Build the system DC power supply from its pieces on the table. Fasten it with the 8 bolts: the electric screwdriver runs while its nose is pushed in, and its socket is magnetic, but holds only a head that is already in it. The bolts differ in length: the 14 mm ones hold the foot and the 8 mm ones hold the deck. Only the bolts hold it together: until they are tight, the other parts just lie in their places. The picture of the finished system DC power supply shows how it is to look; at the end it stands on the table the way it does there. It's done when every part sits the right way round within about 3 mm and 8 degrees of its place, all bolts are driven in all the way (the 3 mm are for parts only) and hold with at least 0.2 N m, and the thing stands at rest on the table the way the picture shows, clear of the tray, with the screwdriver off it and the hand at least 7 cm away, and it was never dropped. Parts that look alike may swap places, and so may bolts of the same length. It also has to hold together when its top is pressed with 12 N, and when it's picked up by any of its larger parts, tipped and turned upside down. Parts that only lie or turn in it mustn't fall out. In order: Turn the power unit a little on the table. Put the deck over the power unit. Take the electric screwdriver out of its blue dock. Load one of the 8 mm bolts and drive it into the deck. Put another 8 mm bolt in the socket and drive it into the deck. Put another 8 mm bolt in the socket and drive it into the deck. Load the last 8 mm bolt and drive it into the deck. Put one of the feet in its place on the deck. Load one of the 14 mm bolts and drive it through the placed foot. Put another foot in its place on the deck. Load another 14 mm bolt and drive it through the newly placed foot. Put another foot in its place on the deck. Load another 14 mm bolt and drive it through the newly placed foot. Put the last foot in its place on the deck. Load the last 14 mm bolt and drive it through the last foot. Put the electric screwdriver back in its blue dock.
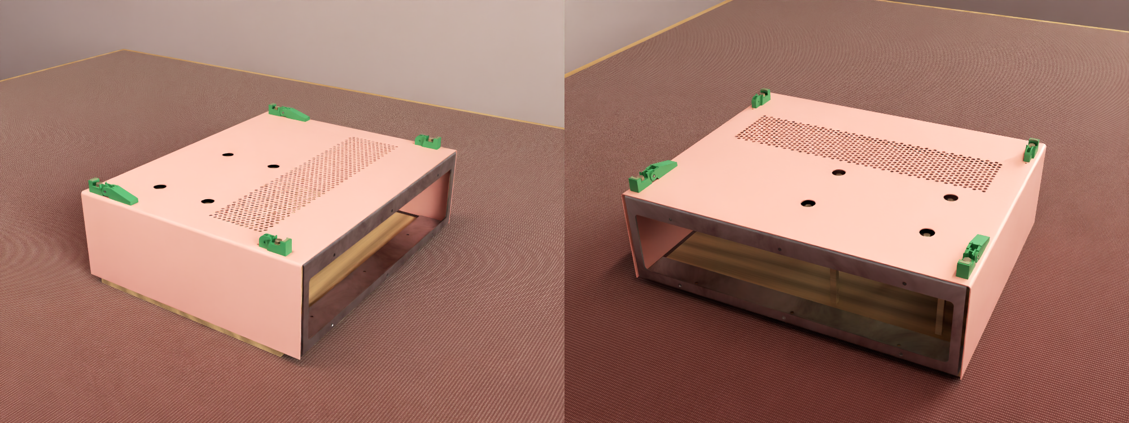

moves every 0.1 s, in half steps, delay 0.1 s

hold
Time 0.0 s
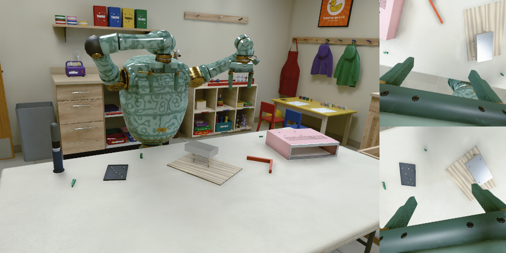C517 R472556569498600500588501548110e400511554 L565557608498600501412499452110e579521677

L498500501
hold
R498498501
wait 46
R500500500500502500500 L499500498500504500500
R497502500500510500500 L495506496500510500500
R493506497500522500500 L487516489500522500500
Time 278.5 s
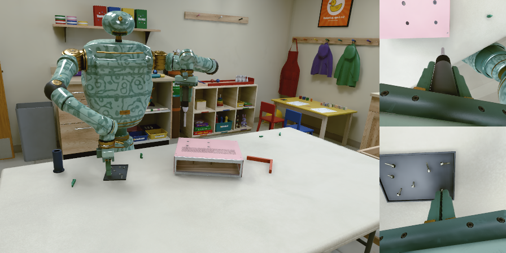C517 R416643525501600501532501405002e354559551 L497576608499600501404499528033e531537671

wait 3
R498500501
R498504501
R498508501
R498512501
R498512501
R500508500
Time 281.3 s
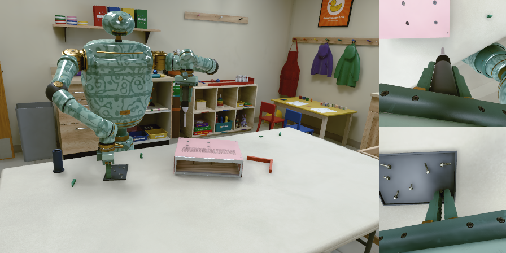C517 R416647525501600502532501405007e355561552 L497576608499600501404499528033e531537671

R499492498
R499484498
R499476498
R500474500 L498498501
R498480501
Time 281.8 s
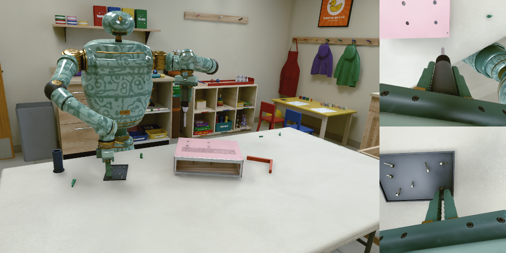C517 R416642524501600501532501405007e354558551 L496576608500600501404499528033e531537671

R498486501
hold
hold
hold
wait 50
R498494501
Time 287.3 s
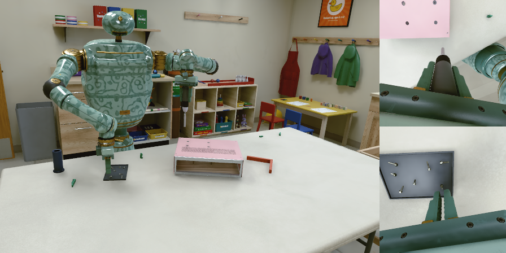C517 R416641524501600502532501405007e354557550 L496576608499600501404499528033e531537670

R497488500
R497484500
R497482500
R496488501
R496498501
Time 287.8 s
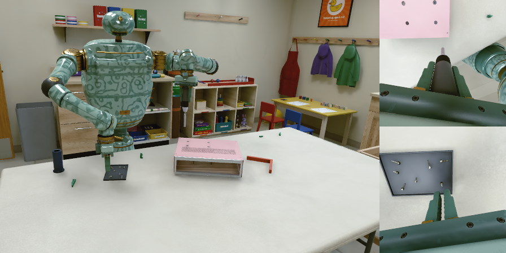C517 R415637524501600501532501405007e352555550 L496576608499600501404499528033e531537670

R494510499
R496520498
R498520501
R500514503
R500508503
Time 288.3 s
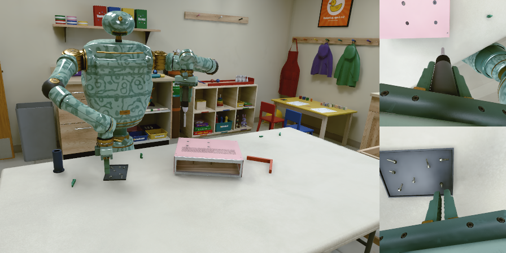C517 R414641524501600502532501405007e353557551 L496576608499600501404499528033e531537670

hold
hold
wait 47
R500502500500504500500
R502506499500506500500
R503512500500508500500
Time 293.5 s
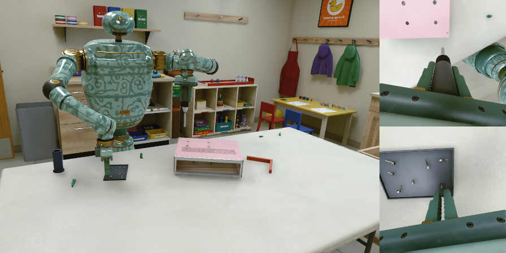C517 R415643524501600502530501405007e353558551 L496576608500600501404499528033e531537670

R502514503498508501500
R500516503
R498514501499502498500
R498510501
hold
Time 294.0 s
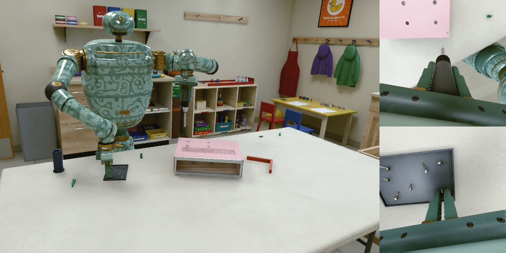C517 R415646524502600501526501403007e354561552 L496576608499600501404499528033e531537670

R498502501
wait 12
R500500500500500500497
hold
hold
hold
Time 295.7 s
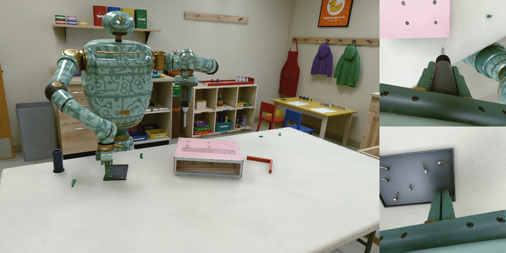C517 R415647525502600501526500403002e355561552 L496576608500600501404499528033e531537670

hold
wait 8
R500500500500500500497
hold
hold
R498500501500500500505
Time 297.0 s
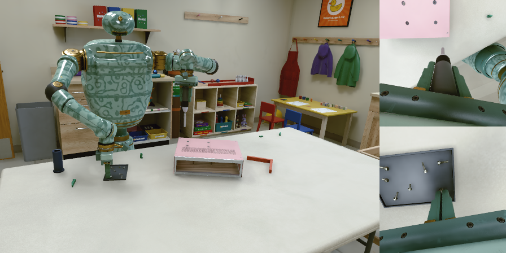C517 R415647524501600501526501403002e355561552 L496576608500600501404499528033e531537670

hold
hold
hold
hold
hold
hold
hold
hold
R500500500
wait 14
R500498500 L496496498
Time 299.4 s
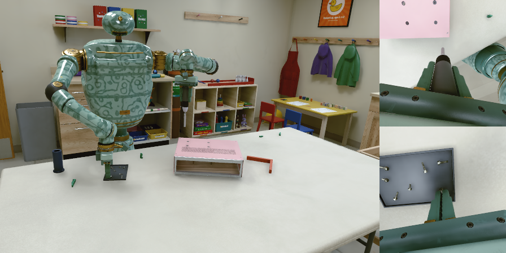C517 R415647524501600501526501403002e355561552 L496576608500600501404499528033e531537670

R500494500 L487496492
R501486502500500497500 L474494482
R503476508504498492500e476498495 L455490466
R507468517510496483500 L440490455
R512462531518494470500 L428492449
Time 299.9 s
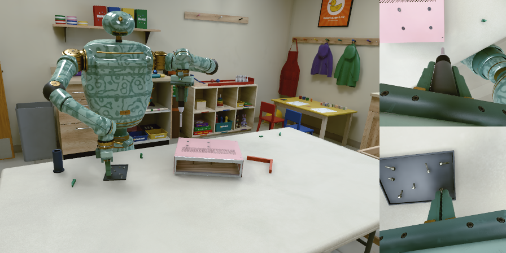C517 R416642526507600504528502404002e350560551 L488575601500600501404499528033e528536659

R519458543524492455500 L421492446
R524460554529490444500 L418488446e460494411
R530460558533488439500 L417486444
R530456558530488436500 L419488443
R528452559529490434500 L420488442
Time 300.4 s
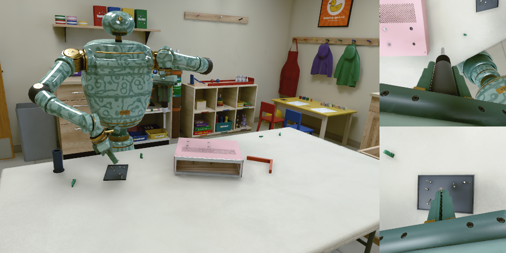C517 R422632539550581530540509409002e333566555 L467573586500600502404499528033e517533636

R527448557529492434500 L420486442
R527446557528492433500 L418486441e433492428
R524448557528494433500 L419488440
R523452552525496435500 L425490441
R524456547522498445500 L431490446
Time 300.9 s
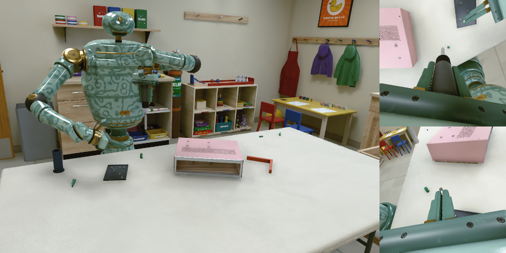C517 R429619553582532548550504413002e325580566 L446571570500600502404499528033e499529617

R527466540517498455500 L442492458
R528480532512498472500 L460494472e458504476
R525490524507500485500 L477494485
R520494518 L491496494
R513498511
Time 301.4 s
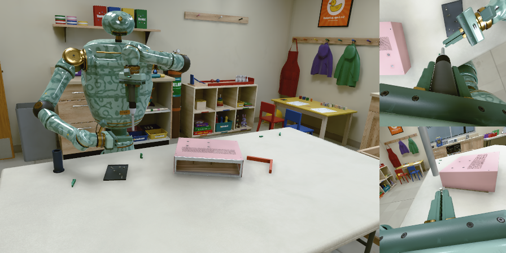C517 R435614561586508551551500414002e329587571 L436570564500600501404499528033e489529611

hold
hold
hold
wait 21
L498498501
L499504498
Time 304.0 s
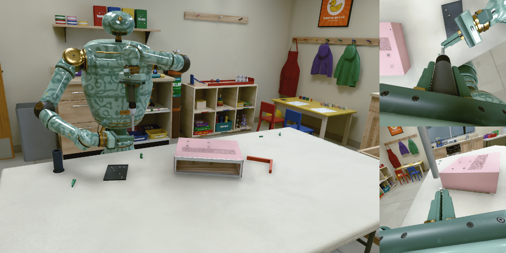C517 R436614561586509551551500414002e329587571 L436570564499600501404499528033e489529611

L499512498
L498520497
L498522497
L498518501
L500510503
